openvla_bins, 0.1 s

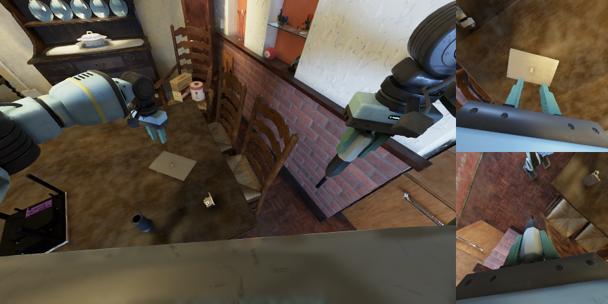R 282 -5 345, 1 64 77, -96 -22 19, 33. L -276 -55 608, -2 69 72, -94 -26 22, 34. Base. Camera 633, 0 -64 -77

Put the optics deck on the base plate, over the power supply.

128 128 128 128 128 128 52 128 128 128 128 128 128 78 128 128 125
